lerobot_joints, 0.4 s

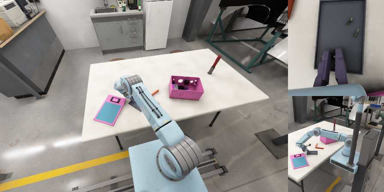R joints -16 80 6 58 -57 98 -49, 600 107 778, -41 -53 -74, -79 61 0, 11. Torso joints 586. Base. Camera 14 166 1568, 61 -16 -78, -25 -97 0
{"j1.pos": -16.0, "j2.pos": 79.6, "j3.pos": 5.8, "j4.pos": 58.2, "j5.pos": -57.5, "j6.pos": 97.9, "j7.pos": -49.4, "grip.pos": 15, "t1.pos": 585.9, "forward.pos": 0.0, "left.pos": 0.0, "turn_left.pos": 0.0}

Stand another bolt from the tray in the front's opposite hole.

{"j1.pos": -16.0, "j2.pos": 79.6, "j3.pos": 5.8, "j4.pos": 58.2, "j5.pos": -57.5, "j6.pos": 97.9, "j7.pos": -49.4, "grip.pos": 0, "t1.pos": 585.9, "forward.pos": 0.0, "left.pos": -0.2, "turn_left.pos": 0.0}
